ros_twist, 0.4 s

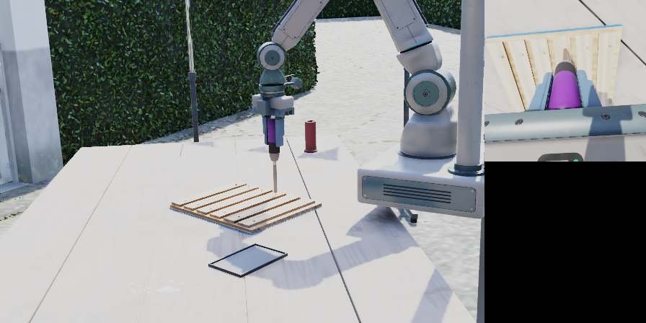R 426 163 168, 0 0 -100, -97 24 0, 31. Base. Camera -453 1706 574, 52 -82 -25, -85 -53 -4

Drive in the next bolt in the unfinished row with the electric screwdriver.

twist: {linear: {x: 0.001, y: 0.000, z: -0.004}, angular: {x: 0.00, y: 0.00, z: 0.00}}
gripper: {position: 0.001}
cmd_vel: {linear: {x: 0.000, y: 0.000}, angular: {z: 0.000}}
